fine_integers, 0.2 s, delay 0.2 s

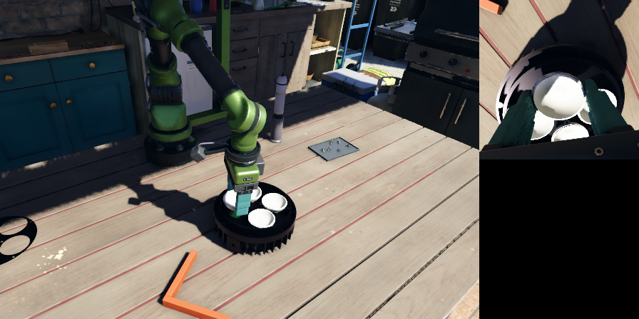R 402 -36 103, -13 5 -99, -92 36 14, 59. Camera 861 -393 590, -66 51 -55, 59 80 4
40191,-3624,10265,17235,-25202,-1750,5899

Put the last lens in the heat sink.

40242,-3588,9417,17181,-25164,-1341,5353
